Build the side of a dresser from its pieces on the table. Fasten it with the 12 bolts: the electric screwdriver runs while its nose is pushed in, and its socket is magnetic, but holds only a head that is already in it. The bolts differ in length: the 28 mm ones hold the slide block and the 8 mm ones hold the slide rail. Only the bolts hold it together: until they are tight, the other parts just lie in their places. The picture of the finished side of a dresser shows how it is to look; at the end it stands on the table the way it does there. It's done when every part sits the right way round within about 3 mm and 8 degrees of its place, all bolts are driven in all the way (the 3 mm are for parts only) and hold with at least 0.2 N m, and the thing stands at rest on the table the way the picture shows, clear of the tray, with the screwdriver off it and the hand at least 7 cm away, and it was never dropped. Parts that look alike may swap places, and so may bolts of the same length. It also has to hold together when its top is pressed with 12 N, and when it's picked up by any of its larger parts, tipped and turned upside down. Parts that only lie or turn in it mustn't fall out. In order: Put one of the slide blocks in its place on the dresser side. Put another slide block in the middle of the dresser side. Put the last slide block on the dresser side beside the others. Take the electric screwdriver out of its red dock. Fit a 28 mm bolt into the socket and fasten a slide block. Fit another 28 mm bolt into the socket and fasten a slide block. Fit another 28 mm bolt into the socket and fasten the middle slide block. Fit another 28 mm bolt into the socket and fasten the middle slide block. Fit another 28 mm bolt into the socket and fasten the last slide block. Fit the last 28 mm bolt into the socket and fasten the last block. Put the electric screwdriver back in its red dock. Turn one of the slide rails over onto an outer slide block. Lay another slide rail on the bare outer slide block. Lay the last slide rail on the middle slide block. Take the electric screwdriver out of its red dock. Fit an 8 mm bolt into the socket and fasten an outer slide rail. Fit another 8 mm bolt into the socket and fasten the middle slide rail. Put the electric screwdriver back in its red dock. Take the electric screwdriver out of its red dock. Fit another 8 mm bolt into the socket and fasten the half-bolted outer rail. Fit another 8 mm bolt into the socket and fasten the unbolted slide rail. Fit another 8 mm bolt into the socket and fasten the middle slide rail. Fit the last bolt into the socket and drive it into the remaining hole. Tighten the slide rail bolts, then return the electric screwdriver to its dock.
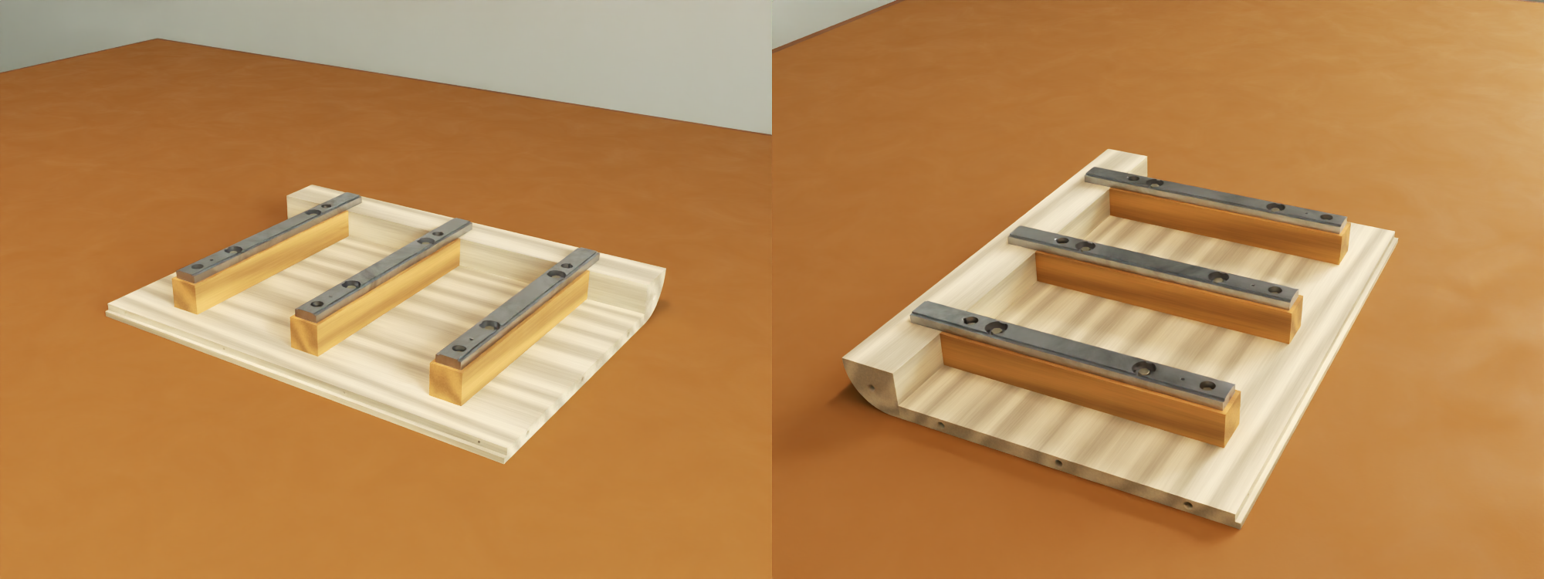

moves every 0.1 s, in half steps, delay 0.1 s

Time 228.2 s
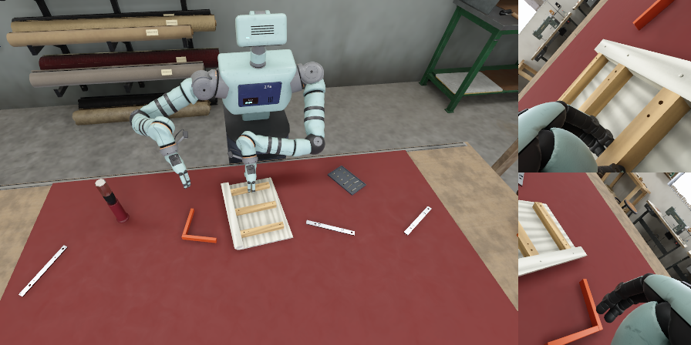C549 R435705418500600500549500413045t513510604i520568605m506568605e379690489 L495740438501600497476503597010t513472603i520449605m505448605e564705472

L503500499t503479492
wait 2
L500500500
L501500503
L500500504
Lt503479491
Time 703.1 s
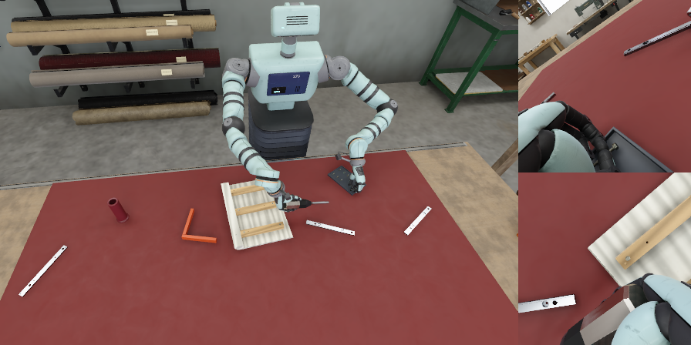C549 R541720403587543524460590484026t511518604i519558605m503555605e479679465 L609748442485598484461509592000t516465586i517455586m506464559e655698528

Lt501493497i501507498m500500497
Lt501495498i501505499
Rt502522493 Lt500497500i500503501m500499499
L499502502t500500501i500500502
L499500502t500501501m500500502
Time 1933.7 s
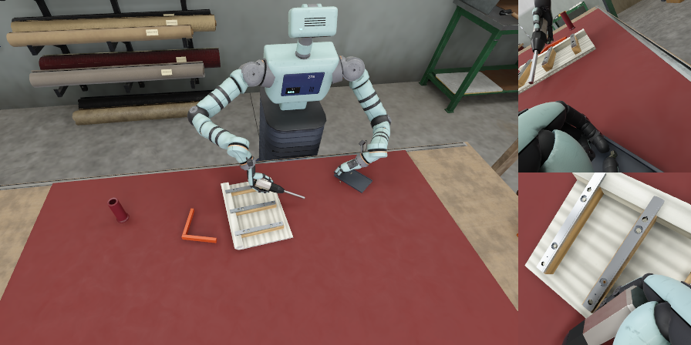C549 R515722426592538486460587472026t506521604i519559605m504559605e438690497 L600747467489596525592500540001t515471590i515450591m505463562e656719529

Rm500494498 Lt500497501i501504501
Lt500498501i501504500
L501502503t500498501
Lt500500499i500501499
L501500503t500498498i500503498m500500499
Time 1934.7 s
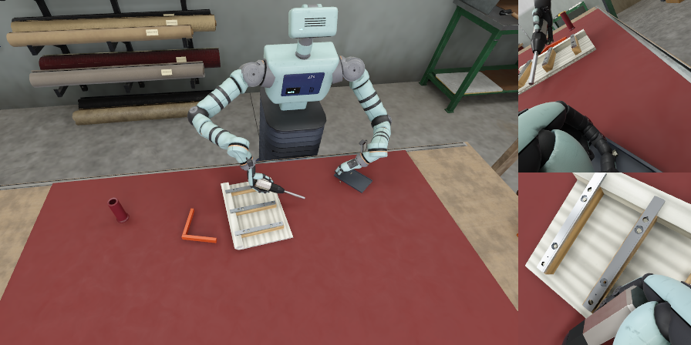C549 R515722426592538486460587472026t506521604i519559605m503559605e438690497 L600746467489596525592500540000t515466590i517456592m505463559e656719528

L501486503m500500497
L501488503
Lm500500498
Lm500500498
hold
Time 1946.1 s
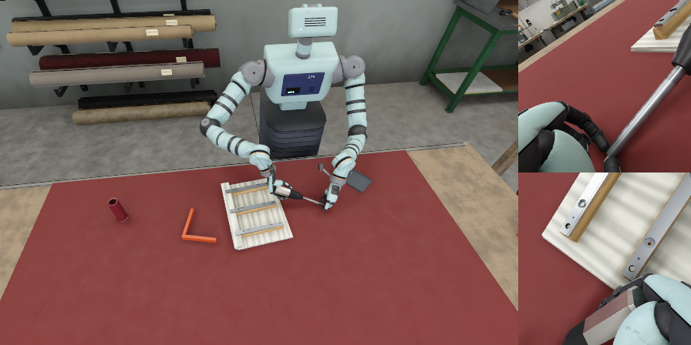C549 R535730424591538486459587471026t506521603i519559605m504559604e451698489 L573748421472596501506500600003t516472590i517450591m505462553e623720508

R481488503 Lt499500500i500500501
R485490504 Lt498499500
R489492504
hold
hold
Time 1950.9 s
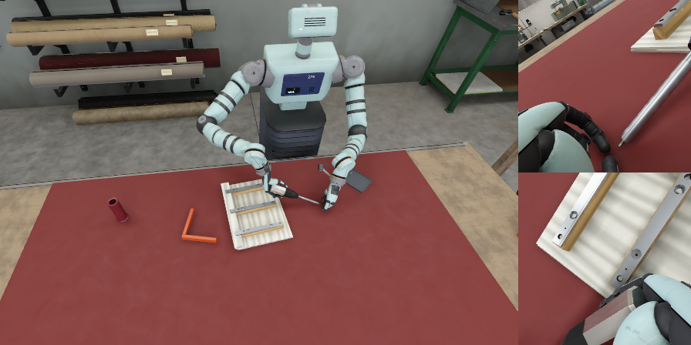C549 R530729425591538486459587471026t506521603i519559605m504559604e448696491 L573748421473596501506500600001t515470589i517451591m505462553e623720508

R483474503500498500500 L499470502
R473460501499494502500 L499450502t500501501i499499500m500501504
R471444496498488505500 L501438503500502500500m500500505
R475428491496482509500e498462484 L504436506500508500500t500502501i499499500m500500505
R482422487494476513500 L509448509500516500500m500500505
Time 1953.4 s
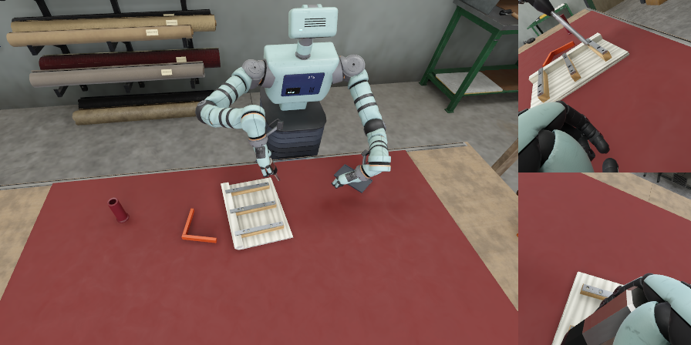C549 R515689423531589534496537407026t507521604i519559605m504559604e453670478 L591732437499596528597494523002t514471590i515450592m505463562e634702497

R490486522482474510500 L516496518501534498500
R489486524481472507500 L515496520501534498500e485486489
R490484526480472506500 L517498521499534497500
R490488526480472506500 L514502517499532497500
R488492527480472506500e484528517 L510506516501526498500
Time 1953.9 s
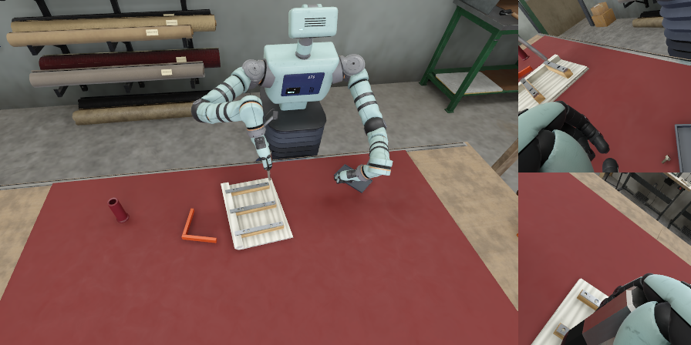C549 R512687428515596523519520404026t507521604i519559605m504559604e447671483 L595732442510596526599492490002t514471590i515450592m505463562e633699494

R485498528480472504500 L508506512501518498500
R482508529480474504500 L506506507
R485514528481478503500 L505504504500502500500
R487520523487482501500 L502500505
R492520514491488500500
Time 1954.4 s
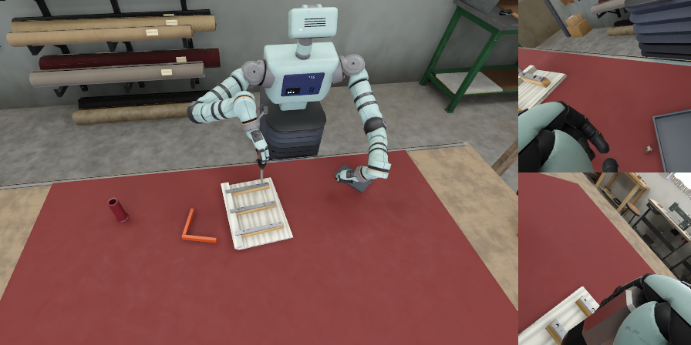C549 R507689435507600506542503409026t507521604i519559605m504559604e440680490 L597734444514596525597492476002t514471590i515450592m505463562e632699494

R499518506496494500500
R503510503500498500500
R501502503
hold
hold
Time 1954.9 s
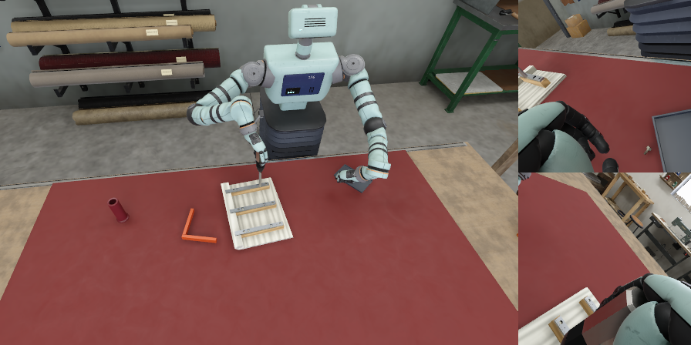C549 R506694436507600503548499412026t507521604i519559605m504559604e439685494 L597734444514596525597492476002t514471590i515450592m505463562e632699494

hold
hold
hold
hold
hold
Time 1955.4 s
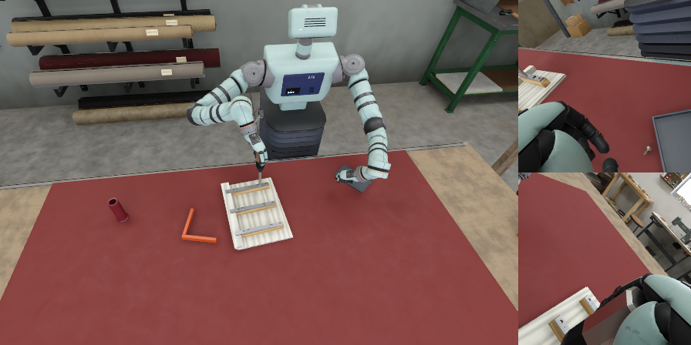C549 R506694436507600503548499412026t507521604i519559605m504559604e439685494 L597734444514596525597492476002t514471590i515450592m505463562e632699494

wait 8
Rm500495499
hold
hold
hold
hold
hold
Rm501495498
hold
hold
hold
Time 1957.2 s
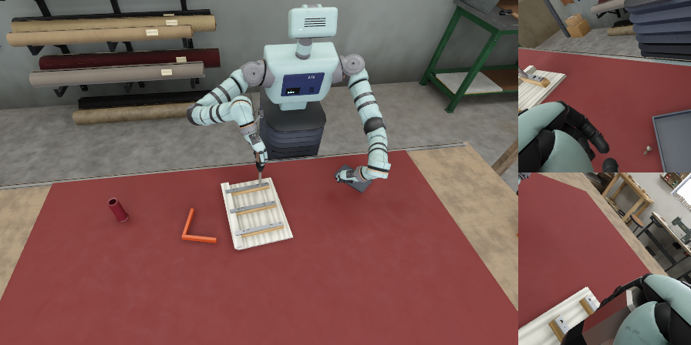C549 R506694436507600503548499412026t507521604i519559605m504559605e439685494 L597734444514596525597492476002t514471590i515450592m505463562e632699494

hold
hold
hold
hold
hold
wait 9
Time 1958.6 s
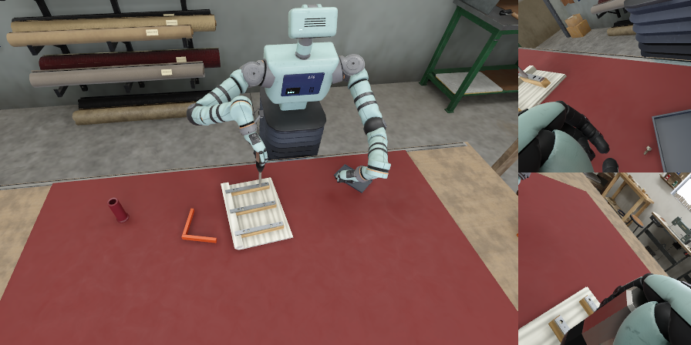C549 R506694436507600503548499412026t507521604i519559605m504559605e439685494 L597734444514596525597492476002t514471590i515450592m505463562e632699494

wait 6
R500494504
R499494506
R498494510
R493496515
R493498516
R493498515
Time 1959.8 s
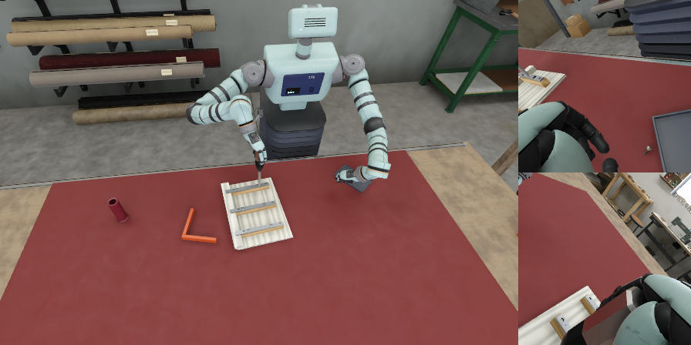C549 R505694437507600503547499412026t507521604i519559605m504559605e437685495 L597734444514596525597492476002t514471590i515450592m505463562e632699494

R495500511
R499502508
R500502504
R501500503
hold
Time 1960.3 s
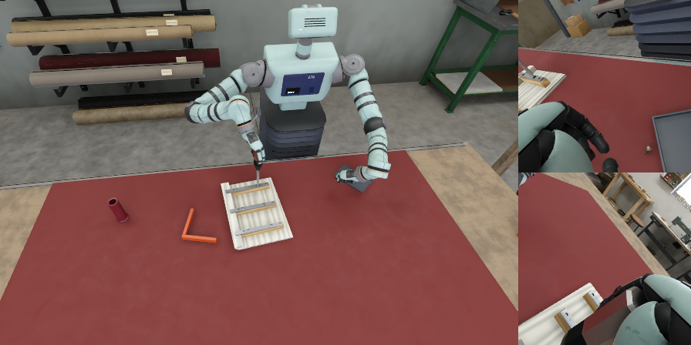C549 R504696439507600503548499412026t507521604i519559605m504559605e436685498 L597734444514596525597492476002t514471590i515450592m505463562e632699494

R503496503i499483495
hold
hold
hold
hold
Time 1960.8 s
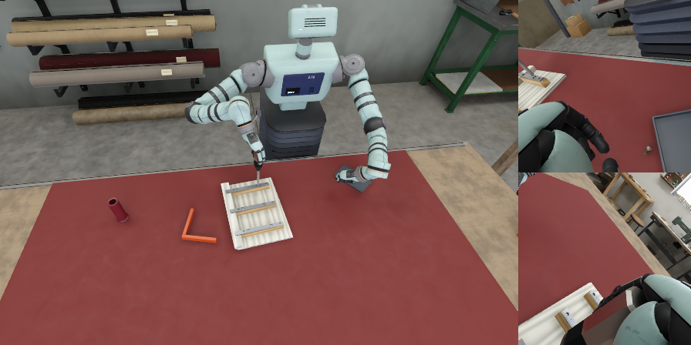C549 R504696439507600503548499412025t507521604i520558605m504559605e436686498 L597734444514596525597492476002t514471590i515450592m505463562e632699494

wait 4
R501496503
R501498503t506520494
R501498503
R501498503
R501498503
R501498503
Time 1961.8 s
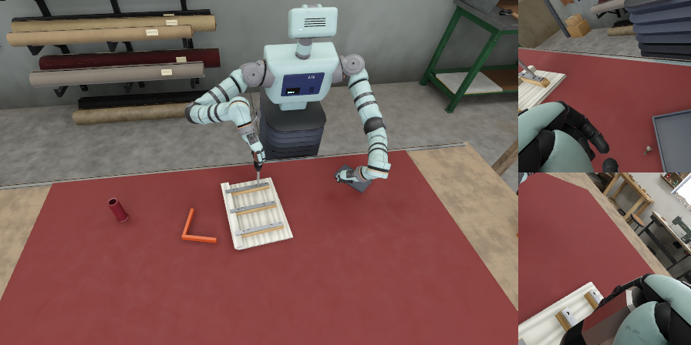C549 R504697439507600503547499412026t507521604i520558605m504559605e436686498 L597734444514596525597492476002t514471590i515450592m505463562e632699494

R503500503
R503500503
R503498503
R503498503
R501500503e507514499
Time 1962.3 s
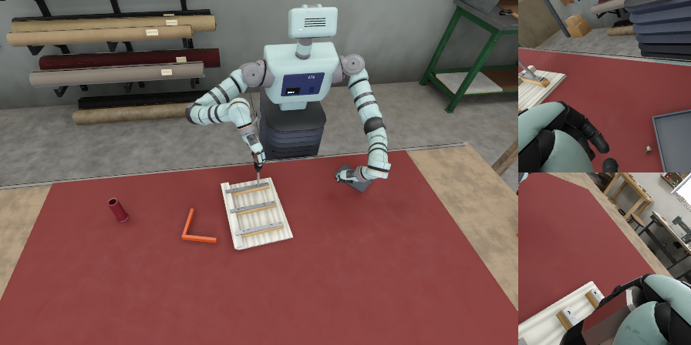C549 R504698439507600503548499412026t507521604i520558605m504559605e436687498 L597734444514596525597492476002t514471590i515450592m505463562e632699494

hold
R501494503
hold
hold
hold
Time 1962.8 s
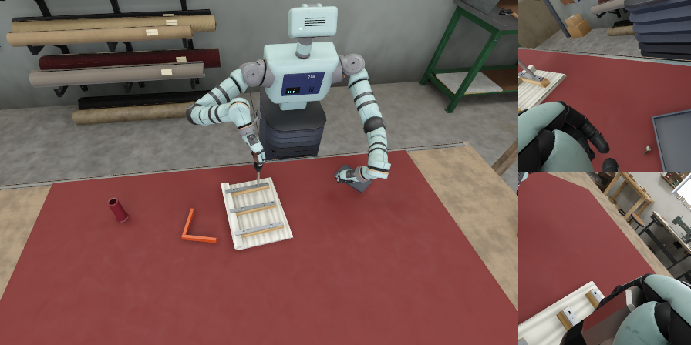C549 R504698439507600503548499412025t507521604i520558605m504559605e437688498 L597734444514596525597492476002t514471590i515450592m505463562e632698494

hold
hold
hold
hold
hold
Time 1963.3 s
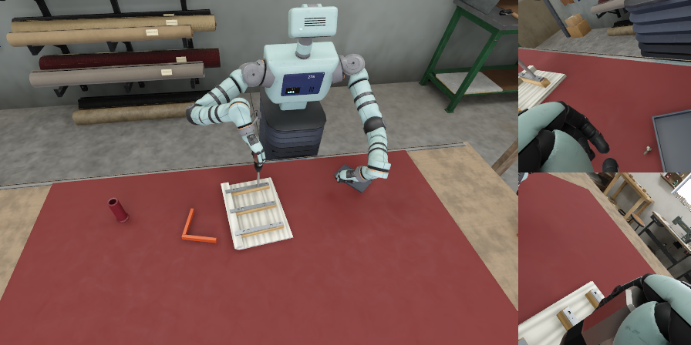C549 R504698439507600503548499412025t507521604i520558605m504559605e437688498 L597734444514596525597492476002t514471590i515450592m505463562e632698494

hold
R501494503
R502492501
R500490500
hold
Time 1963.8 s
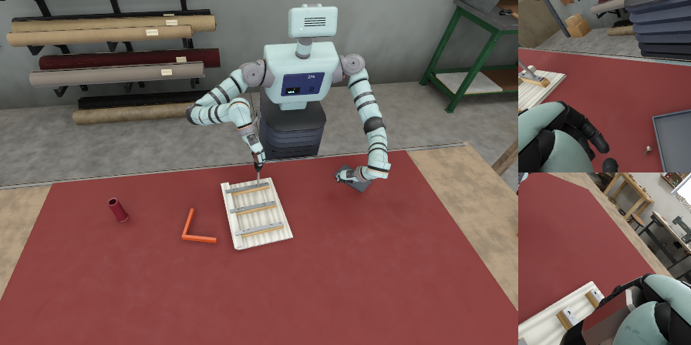C549 R504698439507600503548499412025t507521604i520559605m504559605e437688498 L597734444514596525597492476002t514471590i515450592m505463562e632698494

R501492503
hold
hold
Rt506521494
hold
hold
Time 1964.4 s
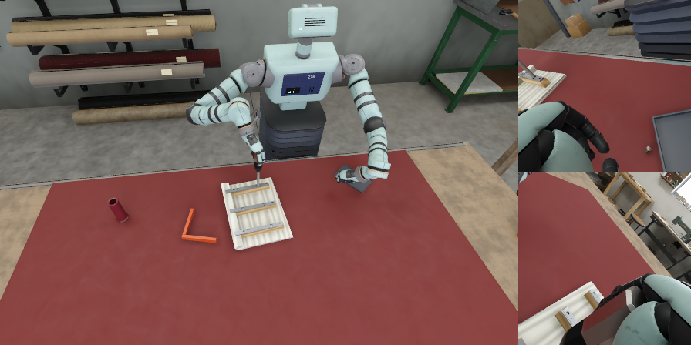C549 R504697439507600503548499412026t507521604i520559605m504559605e437687498 L597734444514596525597492476002t514471590i515450592m505463562e632698494

hold
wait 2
R501496503t505521494
R500498504
R500498504
R501498503
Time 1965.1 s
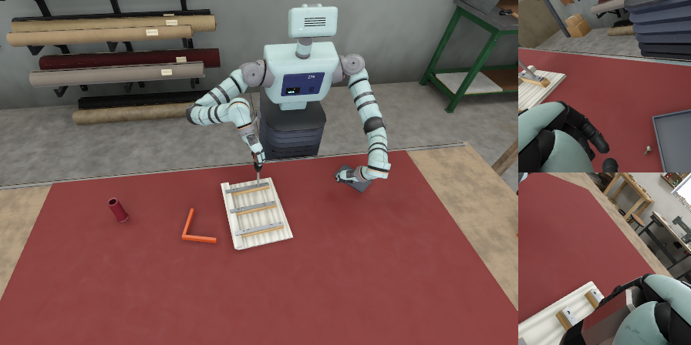C549 R504698439507600503548499412026t508521604i520559605m504559605e436688498 L597734444514596525597492476002t514471590i515450592m505463562e632698494

R501498503
R503498503
R501494503
R501494503
hold
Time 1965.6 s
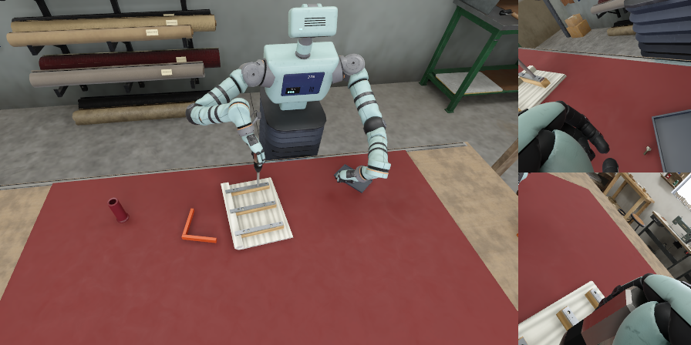C549 R504698439507600503548499412026t508521604i520559605m504559605e436688498 L597734444514596525597492476002t514471590i515450592m505463562e632698494

hold
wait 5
R501498503t505519495i497484495m500496499
R503504503t504517495i497485495
R503508503t504516496m500497499
R501512503i498486496
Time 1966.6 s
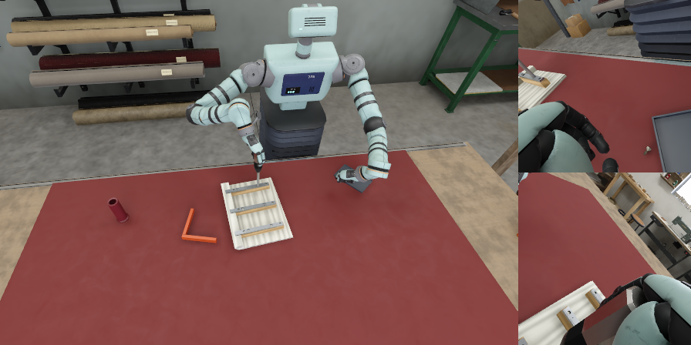C549 R504699439507600503548499412026t507520604i518559605m504559605e436688499 L597734444514596525597492476002t514471590i515450592m505463562e632698494

R499512502t504515496i499487496
R499512502
R502516501m500498500
R502516501i499487497
R499518502t506515497i499488498
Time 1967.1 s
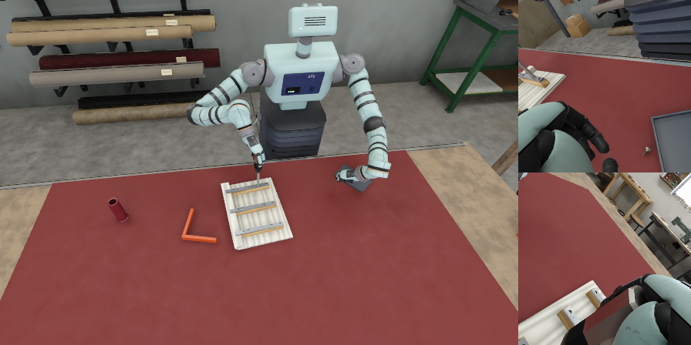C549 R504700439507600502547499412026t507520603i519559605m504559604e437689499 L598734444514596525597492476002t514471590i515450592m505463562e632698494

R499520502m500497499
hold
hold
R500520500
hold
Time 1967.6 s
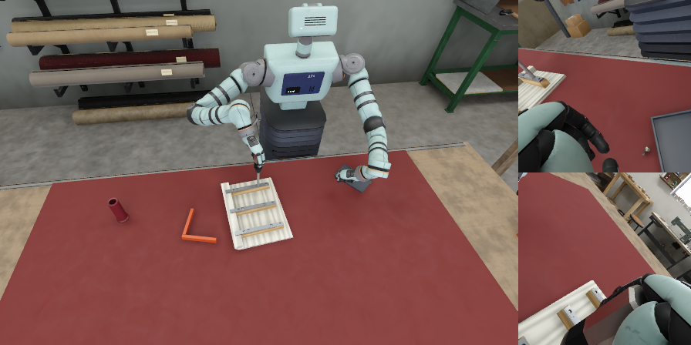C549 R504700439507600502547498412026t508520603i519559606m503558604e437690499 L598734444514596525597492476002t514471590i515450592m505463562e632698494

R501520503
hold
R499520502
hold
hold
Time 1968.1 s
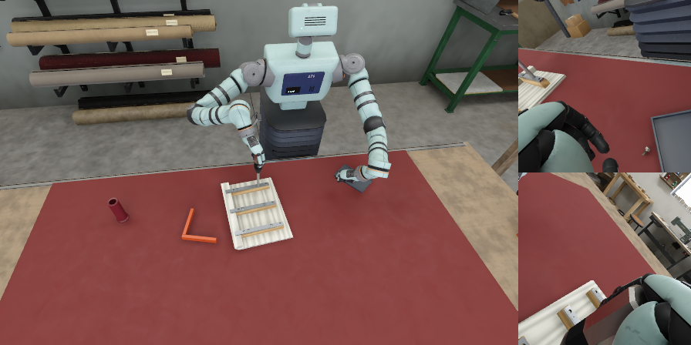C549 R504700439507600502547498412026t508520603i519559606m503558604e437690499 L598734444514596525597492476002t514471590i515450592m505463562e632698493

hold
R501520503
hold
R499520502
hold
